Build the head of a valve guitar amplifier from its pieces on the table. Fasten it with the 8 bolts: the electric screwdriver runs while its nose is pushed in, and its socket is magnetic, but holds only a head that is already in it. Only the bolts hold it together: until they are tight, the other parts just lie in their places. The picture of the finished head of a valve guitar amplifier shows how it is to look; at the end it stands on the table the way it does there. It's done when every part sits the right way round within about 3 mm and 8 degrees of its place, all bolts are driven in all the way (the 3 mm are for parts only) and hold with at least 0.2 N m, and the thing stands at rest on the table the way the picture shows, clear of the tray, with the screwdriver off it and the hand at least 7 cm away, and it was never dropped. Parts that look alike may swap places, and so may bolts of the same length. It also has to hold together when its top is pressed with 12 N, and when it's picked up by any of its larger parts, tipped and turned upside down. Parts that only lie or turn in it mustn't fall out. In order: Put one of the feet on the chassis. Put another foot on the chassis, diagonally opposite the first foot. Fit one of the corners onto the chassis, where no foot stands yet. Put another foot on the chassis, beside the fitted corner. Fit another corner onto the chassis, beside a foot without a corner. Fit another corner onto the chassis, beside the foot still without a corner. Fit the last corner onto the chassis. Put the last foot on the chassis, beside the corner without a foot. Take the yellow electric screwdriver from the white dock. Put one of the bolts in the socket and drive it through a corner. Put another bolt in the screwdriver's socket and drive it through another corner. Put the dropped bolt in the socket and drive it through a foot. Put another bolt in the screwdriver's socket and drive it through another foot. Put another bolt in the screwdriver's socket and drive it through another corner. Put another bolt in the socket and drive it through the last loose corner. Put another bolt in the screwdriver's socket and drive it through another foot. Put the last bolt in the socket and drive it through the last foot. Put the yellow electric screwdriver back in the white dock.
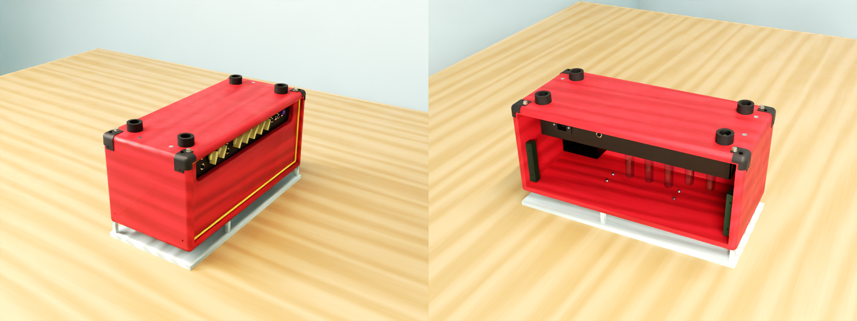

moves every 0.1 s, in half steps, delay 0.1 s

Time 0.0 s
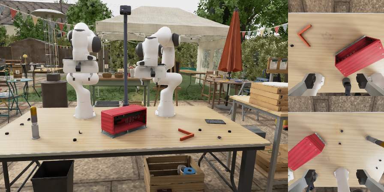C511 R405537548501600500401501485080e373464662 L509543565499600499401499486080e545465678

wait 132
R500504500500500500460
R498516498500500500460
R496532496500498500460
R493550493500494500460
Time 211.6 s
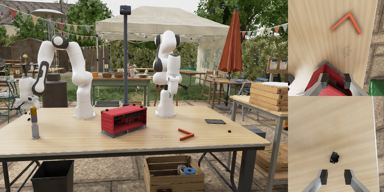C511 R270617630500600500402500520032e331475659 L548568582499600498500498400029e547464690

L510496497
L504498498
L502498498
hold
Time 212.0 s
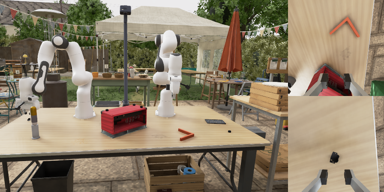C511 R270617630500600499402500520032e331475659 L551567581501600499499499400029e548464689

hold
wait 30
R500500500500500500497
R502500500500496500508
R504500498500488500500
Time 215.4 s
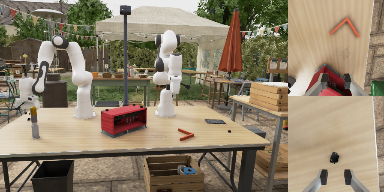C511 R270617630500600499402500520032e331475659 L551567581501600499499499400029e548464689

R504500498500478500497
R504502500500466500500
R504502502500456500500
R506502501500448500497
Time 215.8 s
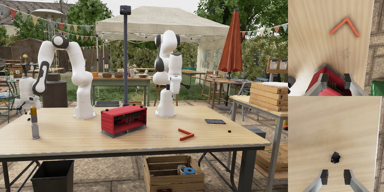C511 R270617630500600500400500503026e331475660 L551567581501600499499499400029e548464689

R506502501500442502500
R504502500500440500497
R504502500500440500500
R504502500500442500497
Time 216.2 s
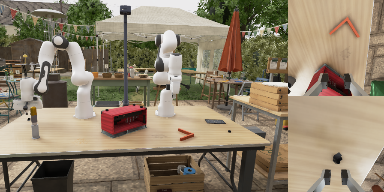C511 R272618630500600500408500462020e330476662 L551567581501600499499499400029e548464689

R506504501500444500500
R506502501500450500497
R504502500500458500500
R502502500500468500497e495504514
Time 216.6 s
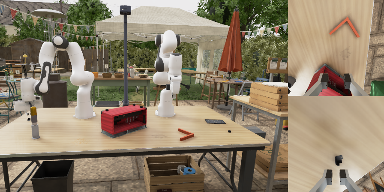C511 R273618630500600500432500427014e330476664 L551567581501600499499499400029e548464689

R502506500500480500500
R500510500
R500510500500498500500
R502506500
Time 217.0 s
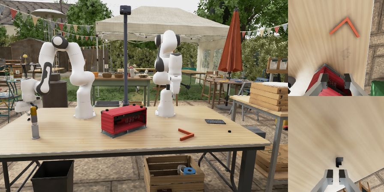C511 R273620630499600500445500416011e328477666 L551567581501600499499499400029e548464689

hold
R500500498500502500503
R500500500
R500500500500500500497
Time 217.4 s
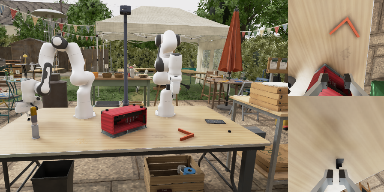C511 R273620630499600500445500416014e328477666 L551567581501600499499499400029e548464689

hold
hold
hold
hold
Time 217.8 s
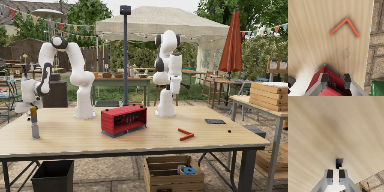C511 R273620630499600500445500416011e328477666 L551567581501600499499499400029e548464689

hold
hold
R500500500500500500503
hold
hold
R500500500500500500497
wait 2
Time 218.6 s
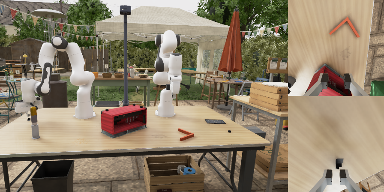C511 R273620630499600500445500416014e328477666 L551567581501600499499499400029e548464689

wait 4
R500500500500500500503
R500504500
R500512500
R500520500500500500497
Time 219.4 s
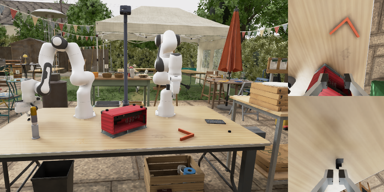C511 R273621630499600500445500416013e327478666 L551567581501600499499499400029e548464689

R500522500
R500520500
R498512502
R498506500
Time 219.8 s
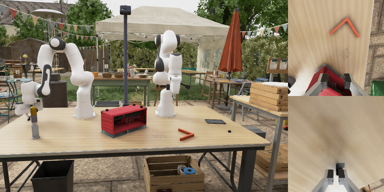C511 R273625630500600500445500416009e323480665 L551567581501600499499499400029e548464689

hold
hold
hold
R500500500500500500491
hold
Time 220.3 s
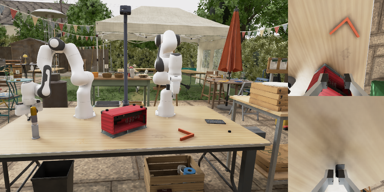C511 R273626630499600500445500416009e323481665 L551567581501600499499499400029e548464689

hold
hold
hold
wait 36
R502492500
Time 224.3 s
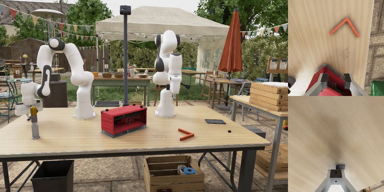C511 R273626630499600500445500416001e323481665 L551567581501600499499499400029e548464689

R502480500
R505462494
R513448485500502498500 L500500500500500500505
R531446465500506496500 L492500499
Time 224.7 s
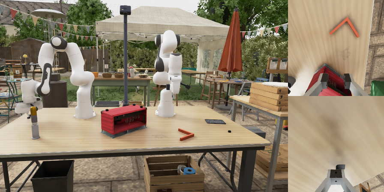C511 R274620629499600500445500416001e327478665 L551567581501600499499499400029e548464689

R547452446501510494500 L478498498500502500500
R561460433503516490500 L460496496502508500497
R565466430503522488500 L446494493506516503500
R568474424506528484500 L429494491507530507500
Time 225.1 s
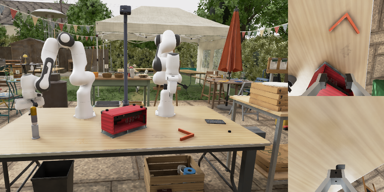C511 R284610617504600501437503422001e340471659 L545566580500600500495500400034e547464688

R568476422508534481500 L415494488511544511500
R568474420510536479500 L415494488513552515500
R570474420510538477500 L425498491512556517500
R570472420512538477500 L432498494512558519500
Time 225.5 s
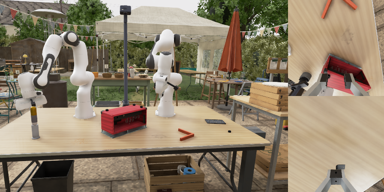C511 R299604601518598504421517441001e350468652 L527565578493599509462506408032e547465682

R568472422514538479500 L434496494512558523500
R566470424516538479500e491504493 L434494492510558525500
R568470424516538477500 L434494492508556525500
R571468430518536478500 L432496492507554527500
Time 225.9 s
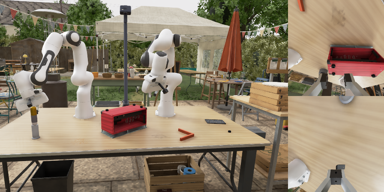C511 R314598585535594507412535469001e351468648 L513564576484596521425502434032e546466673

R580468441520536480500 L432496494505554529500
R589468452522536480500 L434494496505554531500
R592466459524534480500 L438492496503552532500
R595466471524532480500 L440492494503550534500
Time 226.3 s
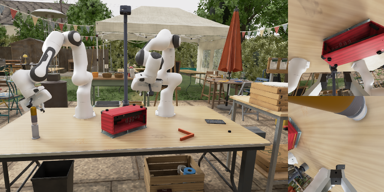C511 R332591573550586510413550500001e352468646 L498563575475591533406486469032e544468664

R598464485526532480500 L436490492501550536500
R599462499528532481500 L432492494500550538500
R595460511530532481500e593494493 L434496494500548540500
R593460515532530481500 L436498494498546540500
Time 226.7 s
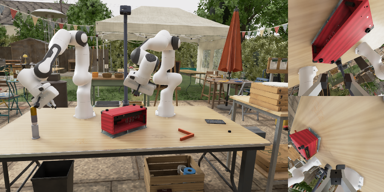C511 R354583570564576513425558531001e364467644 L484561574467583545409460506032e541472655

R591462515532528481500 L434496492496544542500
R595460513534526481500e580506506 L430494493496544544500
R597458513534526481500 L434494492496542544500
R601458512534524483500 L434494492494540546500
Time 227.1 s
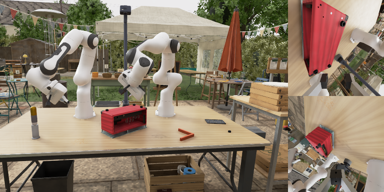C511 R374575573575564515441555560001e385467644 L469560572459572556433435536032e539477645

R602460510534522483500e560512524 L432492492491538547500
R602462510532518483500 L432494492491536547500
R601464514528514485500e557516538 L434496492491536549500
R597470515521510490500 L433498490491534551500
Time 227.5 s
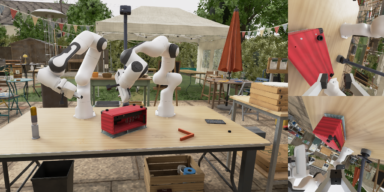C511 R396567576584552516458544580001e400470649 L455559570453561564473421555032e537485635

R589478515517506492500 L427496489491532551500
R573488511511504493500e531512537 L418496494491526547500
R558496507 L416502500492520539500
R542500504502502498500 L425504505496512526500
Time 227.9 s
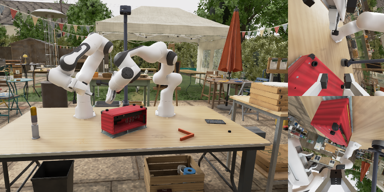C511 R414564578587547517463536586001e410474658 L439558569449548572516424562032e533496625

R526502500 L443506513497506514500
R514502501 L462506514
R506502501 L481508514500498502500
R504500500 L493506511
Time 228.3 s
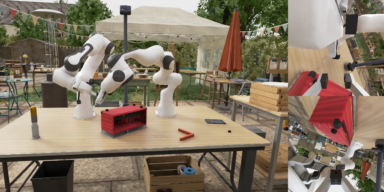C511 R419564579587546517464536586001e412475661 L428559571449545573526427563032e528503622

L497502506
L498500504500500500500
hold
hold
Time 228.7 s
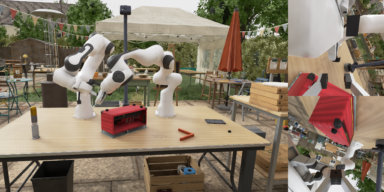C511 R419564579587546517464536586001e412475662 L427559572448544573526427563032e528502622

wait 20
L500502502
L495506508
L491508513
L486512521500502500500
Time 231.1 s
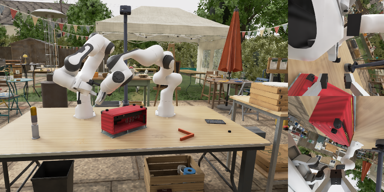C511 R419564579587546517464536586001e412475662 L426560574448544573526427563032e528502622

L484514523
L482514522
L486510519
L489508515
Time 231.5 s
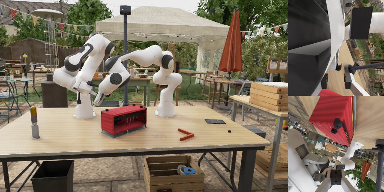C511 R419564579587546517464536586001e412475662 L423563578449544573527427563032e527501623

L493506509
L497504506
hold
hold
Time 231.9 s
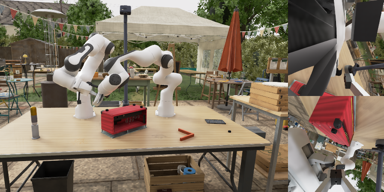C511 R419564579587546517464536586001e412475662 L422564580449544573527427563032e526500624

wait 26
L500502502
L499502506502500498500
L497502506
L498500504
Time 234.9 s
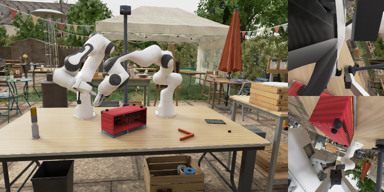C511 R419564579587546517464536586001e412475662 L422564581449544574526426562032e526500624

L498500502
hold
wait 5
L500500500500500500497
L500500500500500500496
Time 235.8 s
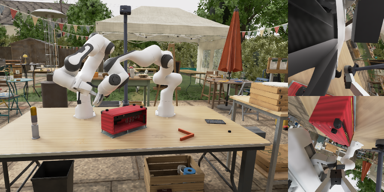C511 R419564579587546517464536586001e412475662 L421565581449544574526426562032e526500624

L500500500500500500508
L500500500500500500497
hold
hold
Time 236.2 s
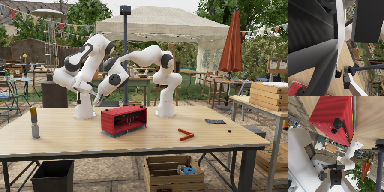C511 R419564579587546517464536586001e412475662 L421565581449544574526426562024e526500624

L500500500500500500497
hold
L500500500500500500497
hold
hold
L500500500500500500496
L500500500500500500508
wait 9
R500500500500500500514
R500500500500500500509
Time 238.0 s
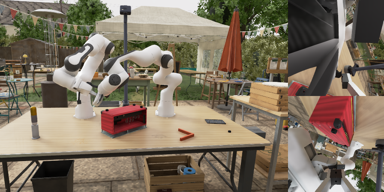C511 R419564579587546517464536586001e412475662 L421565581449544574526426562021e526500624

hold
hold
hold
hold
